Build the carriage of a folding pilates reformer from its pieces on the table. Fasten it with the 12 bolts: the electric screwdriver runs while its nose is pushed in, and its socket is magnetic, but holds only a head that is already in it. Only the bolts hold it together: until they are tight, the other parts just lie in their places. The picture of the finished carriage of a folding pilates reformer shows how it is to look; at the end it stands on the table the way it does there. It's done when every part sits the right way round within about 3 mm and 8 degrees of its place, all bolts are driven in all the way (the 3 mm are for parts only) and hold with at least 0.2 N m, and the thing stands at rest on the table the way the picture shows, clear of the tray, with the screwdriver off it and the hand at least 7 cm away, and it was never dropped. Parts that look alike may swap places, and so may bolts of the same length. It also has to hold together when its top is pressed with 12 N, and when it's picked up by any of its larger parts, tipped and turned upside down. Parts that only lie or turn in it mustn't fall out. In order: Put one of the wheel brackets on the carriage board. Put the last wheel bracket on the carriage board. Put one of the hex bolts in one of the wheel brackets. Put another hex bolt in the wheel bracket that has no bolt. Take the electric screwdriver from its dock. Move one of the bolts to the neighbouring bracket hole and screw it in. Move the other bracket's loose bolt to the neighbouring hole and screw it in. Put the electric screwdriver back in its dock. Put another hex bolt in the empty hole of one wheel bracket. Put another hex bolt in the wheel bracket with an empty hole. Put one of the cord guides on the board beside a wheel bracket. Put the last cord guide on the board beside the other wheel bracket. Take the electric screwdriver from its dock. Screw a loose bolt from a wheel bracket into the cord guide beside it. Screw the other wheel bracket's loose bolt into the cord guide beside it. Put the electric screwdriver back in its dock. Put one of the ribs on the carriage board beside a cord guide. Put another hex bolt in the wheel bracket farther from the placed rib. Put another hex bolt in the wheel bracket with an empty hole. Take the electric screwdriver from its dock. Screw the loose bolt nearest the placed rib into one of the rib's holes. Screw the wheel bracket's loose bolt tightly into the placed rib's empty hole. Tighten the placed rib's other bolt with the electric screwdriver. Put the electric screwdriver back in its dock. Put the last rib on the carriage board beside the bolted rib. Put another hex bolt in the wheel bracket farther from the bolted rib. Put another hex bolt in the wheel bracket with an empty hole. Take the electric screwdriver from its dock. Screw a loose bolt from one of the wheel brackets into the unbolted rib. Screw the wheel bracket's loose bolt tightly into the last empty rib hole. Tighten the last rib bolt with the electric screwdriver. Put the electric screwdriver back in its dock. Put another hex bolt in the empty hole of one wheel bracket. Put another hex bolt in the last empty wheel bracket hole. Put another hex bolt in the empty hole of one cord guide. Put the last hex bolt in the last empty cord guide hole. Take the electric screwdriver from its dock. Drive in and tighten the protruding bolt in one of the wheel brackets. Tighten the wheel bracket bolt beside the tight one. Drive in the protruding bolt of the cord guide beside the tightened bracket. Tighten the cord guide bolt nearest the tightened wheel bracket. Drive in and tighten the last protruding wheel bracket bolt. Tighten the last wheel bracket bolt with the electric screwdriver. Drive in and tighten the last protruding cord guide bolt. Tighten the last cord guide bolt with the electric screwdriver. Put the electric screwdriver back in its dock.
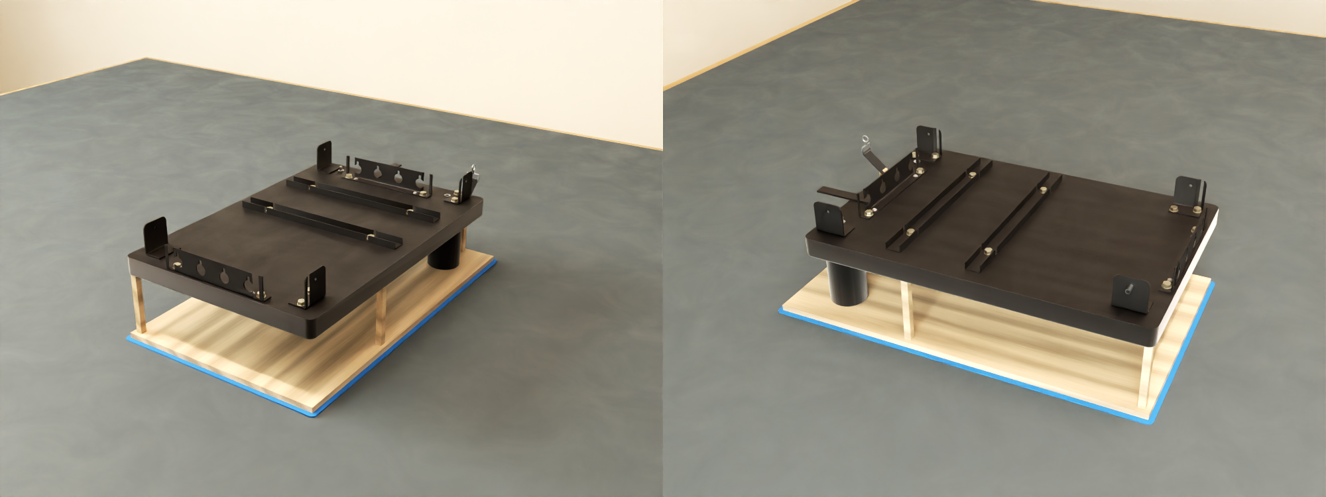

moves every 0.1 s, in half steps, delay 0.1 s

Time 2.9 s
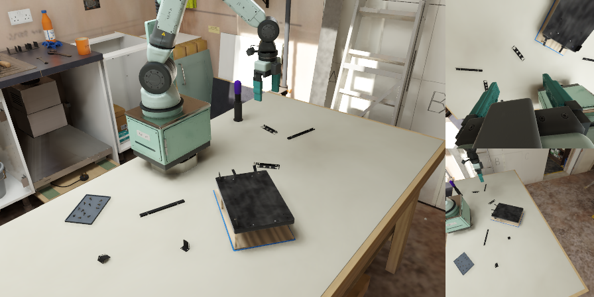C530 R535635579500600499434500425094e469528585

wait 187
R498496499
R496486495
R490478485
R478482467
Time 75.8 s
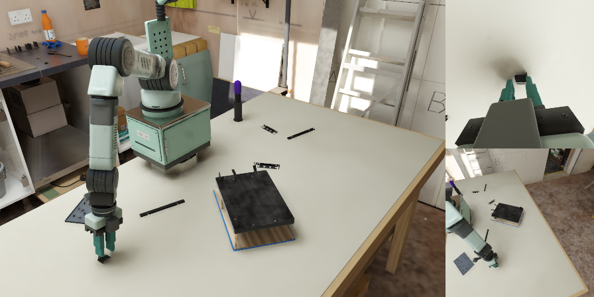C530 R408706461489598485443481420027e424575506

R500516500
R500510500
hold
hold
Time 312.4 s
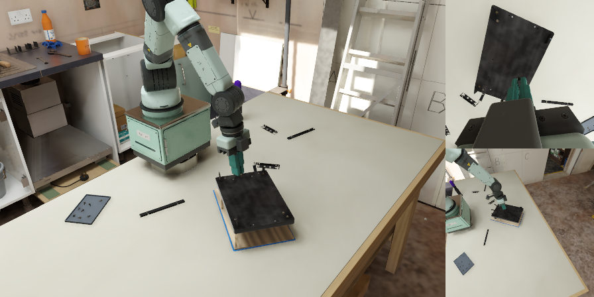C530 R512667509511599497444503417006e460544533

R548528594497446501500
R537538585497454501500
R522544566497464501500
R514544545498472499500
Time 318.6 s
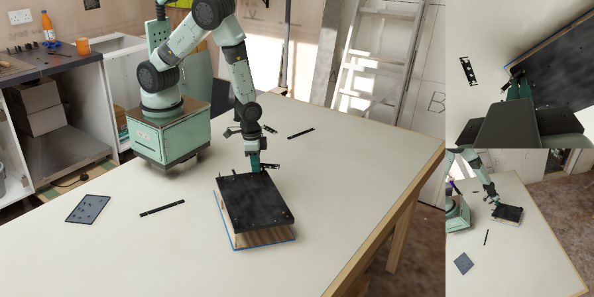C530 R524689540512599498483500401006e492553545

hold
Re505502503
hold
hold
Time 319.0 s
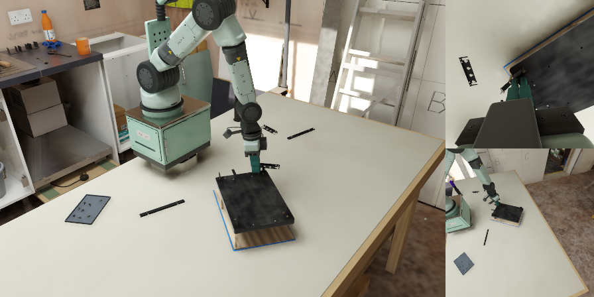C530 R523689540511599498483500401006e492553545

hold
hold
hold
hold
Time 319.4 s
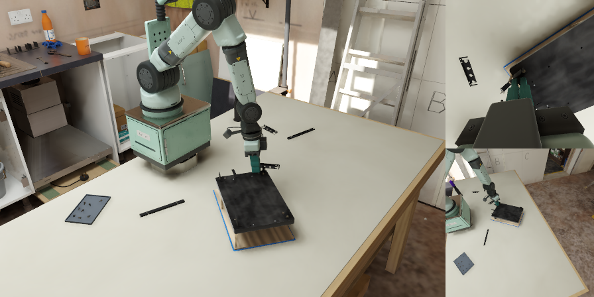C530 R523689540511599498483500401006e492553545

hold
hold
hold
hold
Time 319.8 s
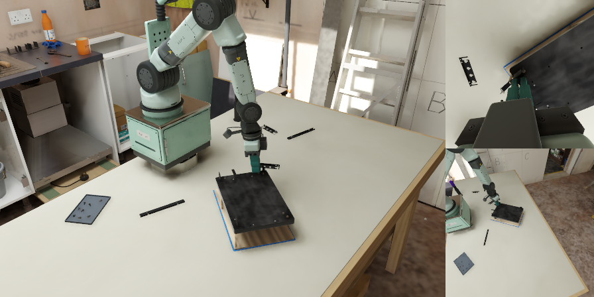C530 R523689540511599498483500401006e492553545

hold
hold
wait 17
R502500501
R503500502
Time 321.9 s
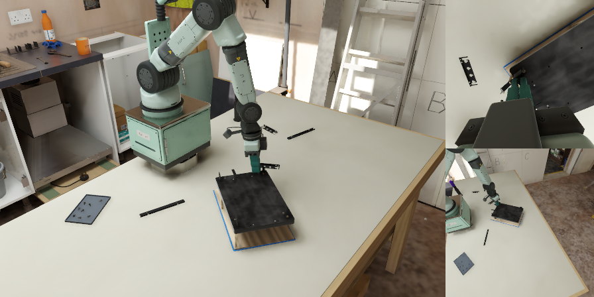C530 R524689540511599498483500401006e492553545

R503502502
hold
R500504500
R500504500
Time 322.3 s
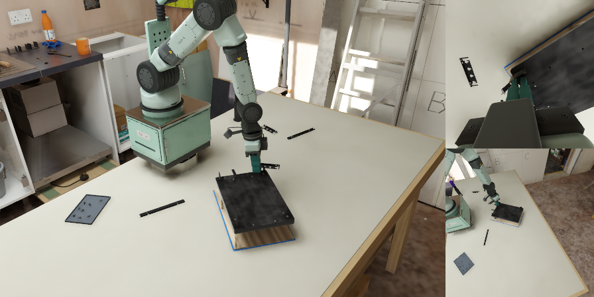C530 R524690540511599498483500401006e493554546

R500504500
hold
hold
hold
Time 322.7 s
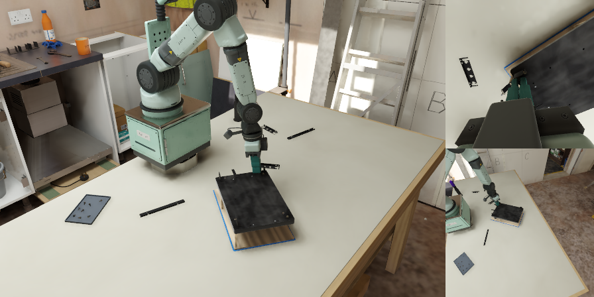C530 R524690540512599498483500401006e493554546

hold
hold
hold
hold
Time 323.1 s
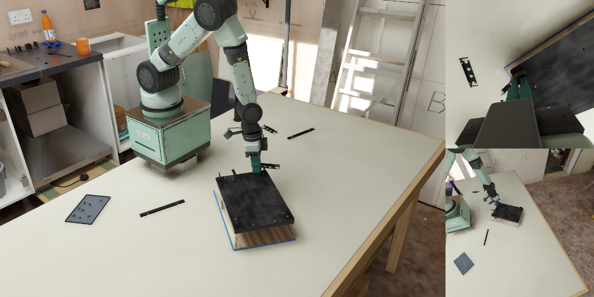C530 R524690540512599498483500401006e493554546

hold
hold
hold
hold
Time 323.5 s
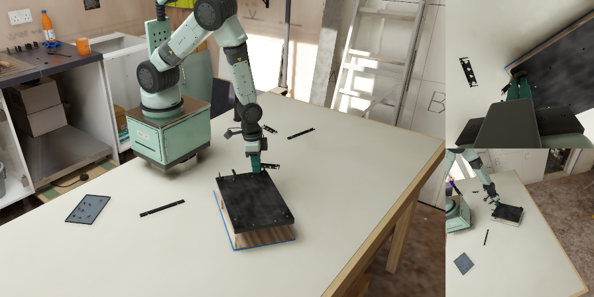C530 R524690540512599498483500401006e493554546

R498502499
hold
R498500499
R498502499
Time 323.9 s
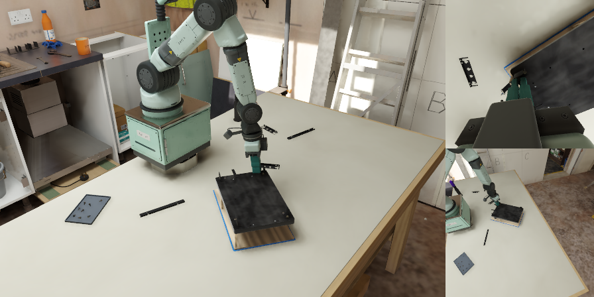C530 R524690540512599498483500401006e493554546

hold
hold
hold
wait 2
Re506500506
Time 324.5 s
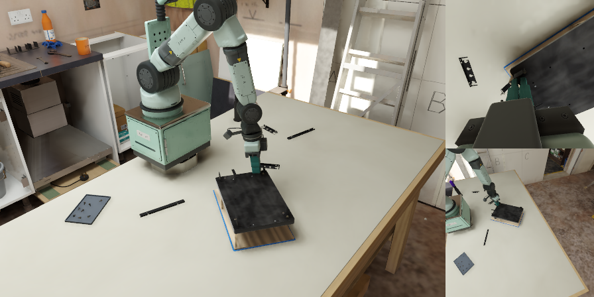C530 R524690540511599499483501401006e493554546

hold
hold
hold
hold
R501500498500500500514
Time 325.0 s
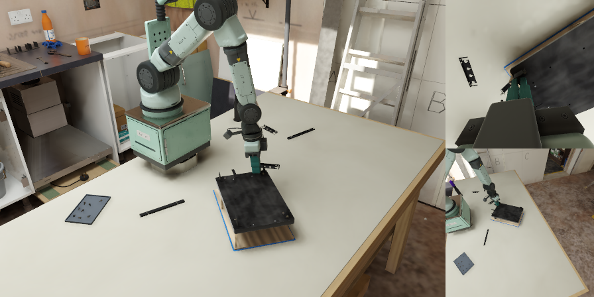C530 R524690540511599499483501401006e493554546

R501500498500500500506
hold
hold
hold
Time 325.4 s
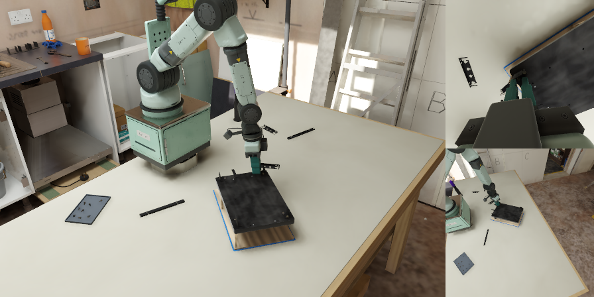C530 R524690540511599499483501401012e493554546

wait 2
R500496500
R500492500
R497486501
R497482501
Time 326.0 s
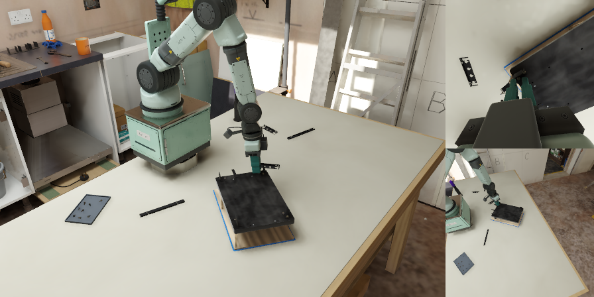C530 R523688540511599499483501401012e492553546

R497476501
R497476501500498500518
R497482501
R500490500
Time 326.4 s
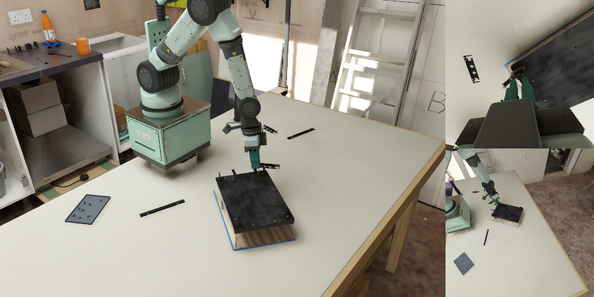C530 R523684540511599499484500401030e488549546

R500496500
hold
hold
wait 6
Re508498514
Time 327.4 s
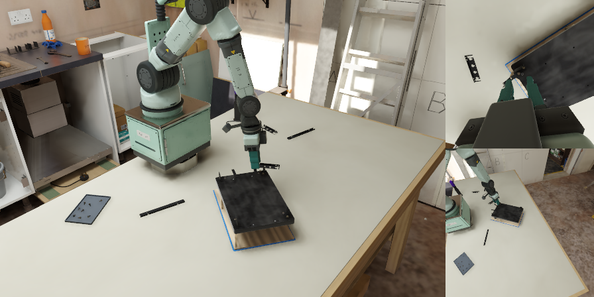C530 R523684540511599499484500401030e487549546

hold
hold
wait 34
R500498500
R501486503500502500500
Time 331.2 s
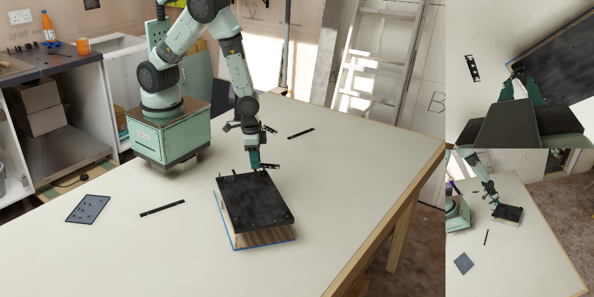C530 R523684540511599499484500401030e488549548

R501470505500502500516
R505452524501502503500
R509444544
R518452570500500504500
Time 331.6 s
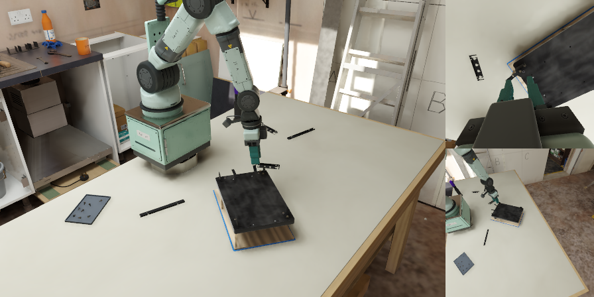C530 R524676543510599499482500402045e483542553

R525468586501502507500
R529494595502502508500
R531518591503502506500
R530546581501502505500
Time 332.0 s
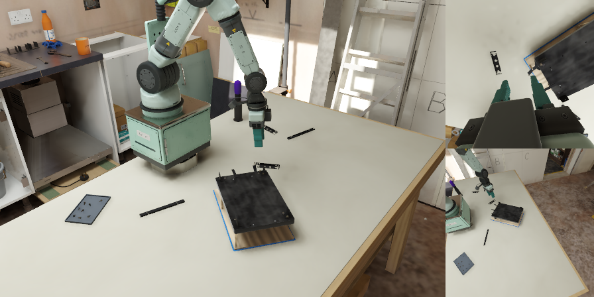C530 R529671561506600499481500402046e489541565

R528564569501502505500
R523576552501502505500
R518578538501500505500
R509568521501500503500
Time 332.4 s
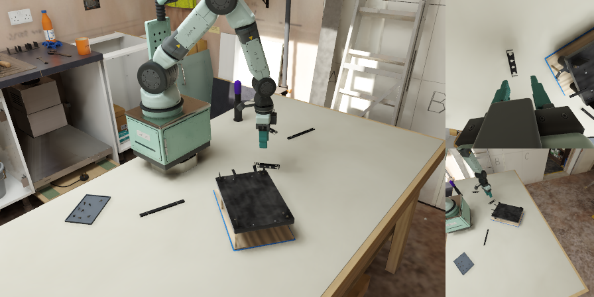C530 R534685575501600500480500402046e504552572

R506560510
R502544504500500500500
R502534501499500502500
R500518500
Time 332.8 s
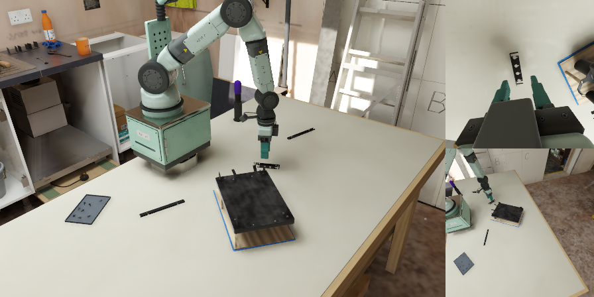C530 R535697577500600500480500402046e512560574

hold
R500500500
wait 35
R500502500500500500478
R501508498500502500500
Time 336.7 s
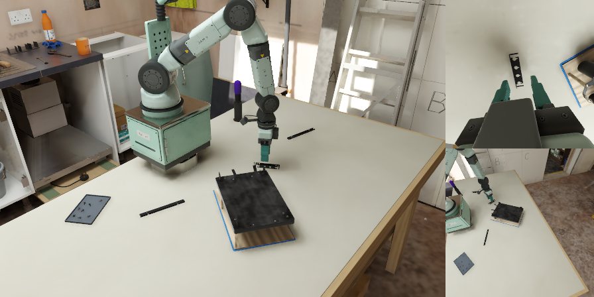C530 R535698577500600500480500402046e512561574

R505518496
R507528495500502500500
R509536496500502500500
R505534499
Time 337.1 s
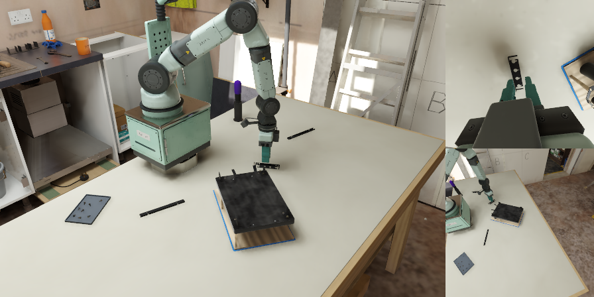C530 R536703576500600500479500402024e515566574

R503526499
R501516498
R501510498
R502506501
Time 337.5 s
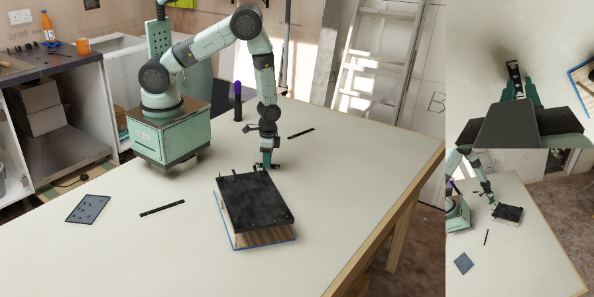C530 R537708576500600500478500402024e518569574

R500504504
R501504505
R501504505500502500500
R501504505
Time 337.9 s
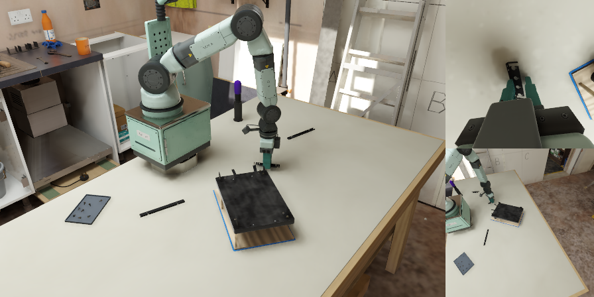C530 R537708577500600500478500402024e518570575

R501504505
R500504504
R501504503
R501504503
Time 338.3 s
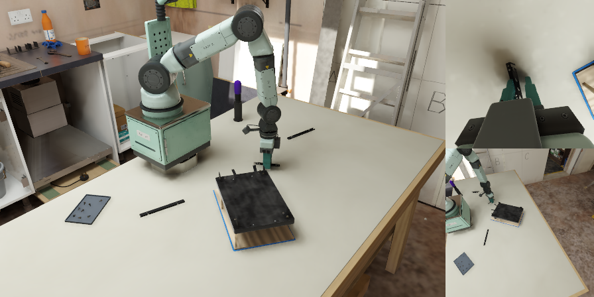C530 R537709578500600500477500403024e519571576

R502504501
hold
hold
hold
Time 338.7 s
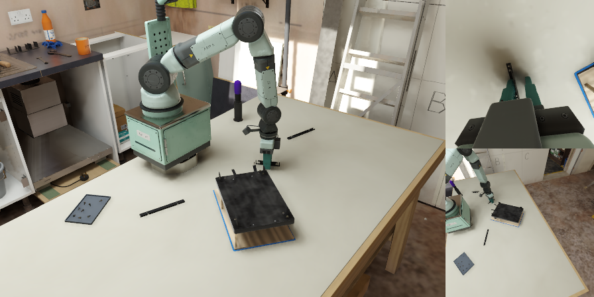C530 R537710578500600500477500403024e519571576

hold
hold
Re502500513
hold
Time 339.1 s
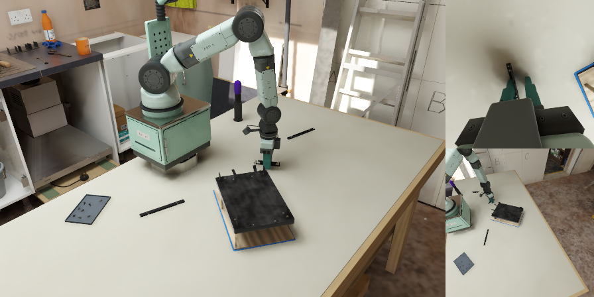C530 R537710578500600500477500403024e519571577

hold
hold
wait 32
R500498504500500500488
R503496511
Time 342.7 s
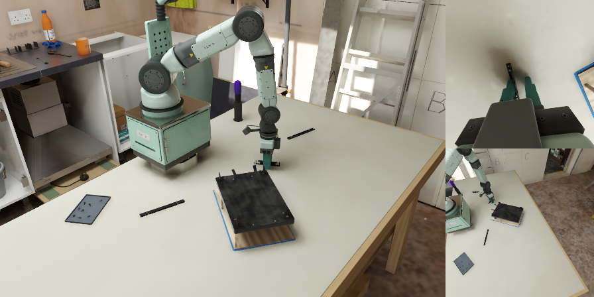C530 R537709579500600500477500403024e519571578

R504496514
hold
R501500503500500500488
hold
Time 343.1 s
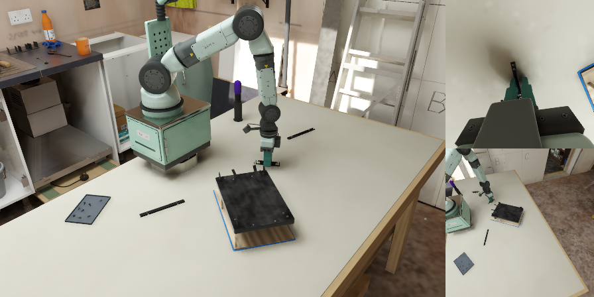C530 R538709580500600500477500403000e519571580

hold
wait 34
R500490500
R500472500
R502450492
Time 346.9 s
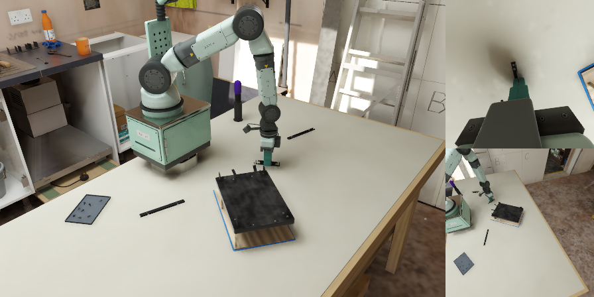C530 R538708580500600500477500403000e518569580

R507428479
R511418460
R517418438
R519430419
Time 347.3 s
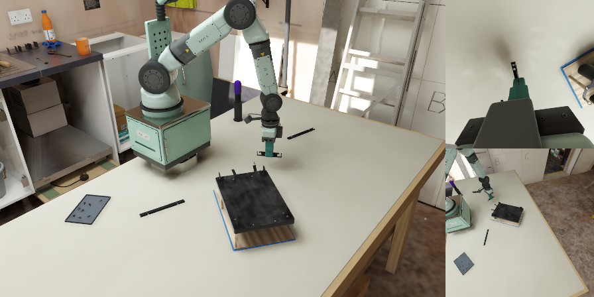C530 R539693574500600500477500403000e508557573

R517442409
R514452402500498500500
R513458397500494500500
R508464394500492500500
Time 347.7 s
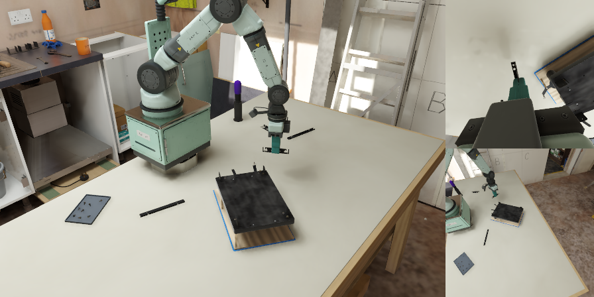C530 R543680552500600500479500402000e500552560

R503468394500488500500
R497472392500486500500
R494476393500484500500
R489480390500484500500
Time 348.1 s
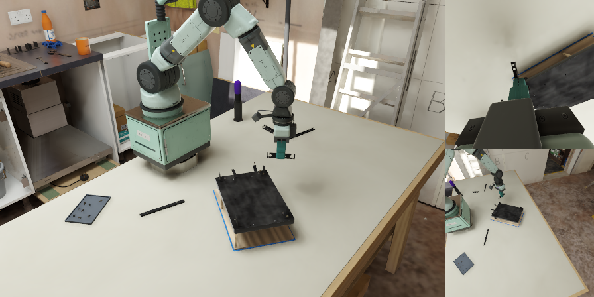C530 R544674532500600500487500401000e493553547

R483484392500484500500
R478486393500482500500
R474488393500482500500
R469494393500482500500
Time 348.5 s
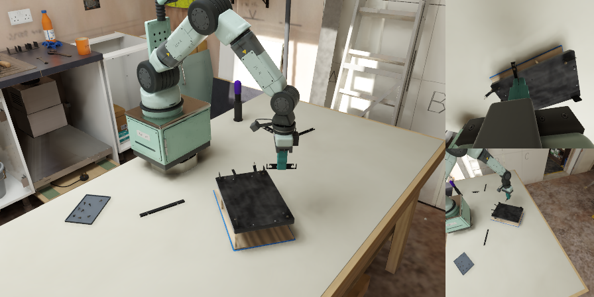C530 R540670509500600500500500400000e487557535

R464500394500482500500
R460506397500482500500
R456514399500484500500
R457526406500486500500
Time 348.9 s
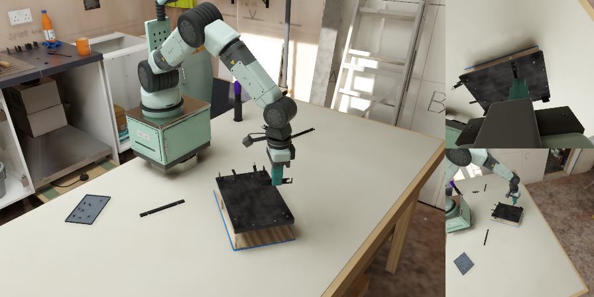C530 R531671484499600500514501401000e480563524

R460544420498488499500
R471556442498490499500
R482560467
R492554486
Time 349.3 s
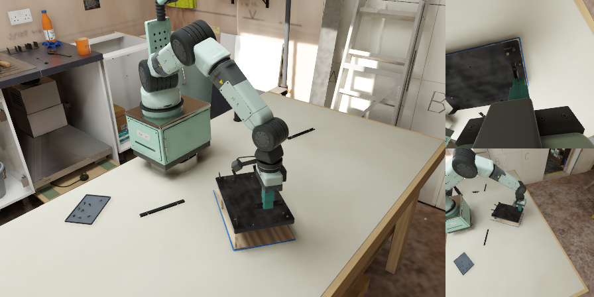C530 R525680472499600500521500402000e478574515

R498544496
R500528500500498500500
R500514500
hold
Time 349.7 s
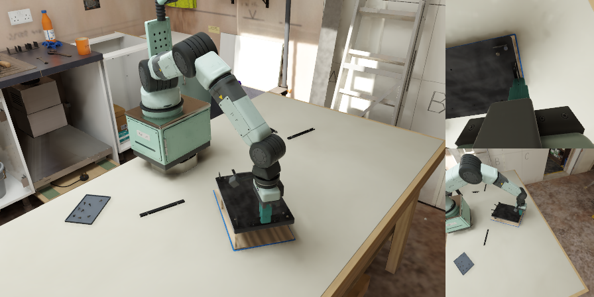C530 R525689471499600500522500402000e479578514

R500500500
hold
Re511496509
hold
hold
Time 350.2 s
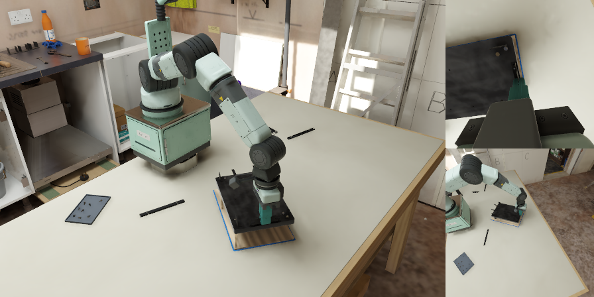C530 R525688471499600500522500402000e480578515

hold
hold
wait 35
R500502500497500501500
R500504500
